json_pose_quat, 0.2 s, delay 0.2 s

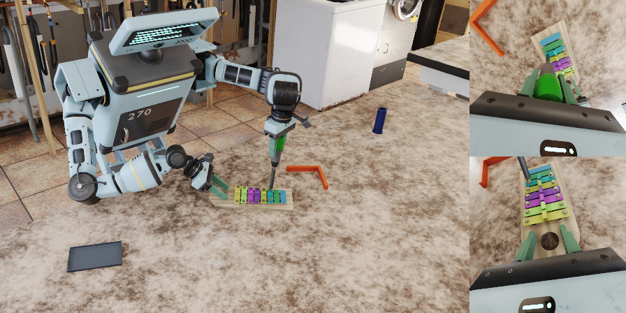R 528 40 27, 51 59 -63, 76 -66 0, 48. L 623 177 190, -7 0 -100, 20 -98 -1, 37. Base. Camera 1486 -697 915, -66 54 -53, 62 79 3
{"right": {"position": [0.528, 0.040, 0.027], "rotation": [0.178, -0.822, -0.375, -0.391], "gripper": 0.048}, "left": {"position": [0.623, 0.177, 0.190], "rotation": [0.003, -0.994, -0.101, 0.034], "gripper": 0.037}, "base": [0.000, 0.000, 0.000]}

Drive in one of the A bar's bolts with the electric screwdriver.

{"right": {"position": [0.528, 0.040, 0.022], "rotation": [0.175, -0.824, -0.376, -0.386]}, "left": {"position": [0.625, 0.176, 0.187], "rotation": [0.007, -0.998, -0.042, 0.042], "gripper": 0.028}}
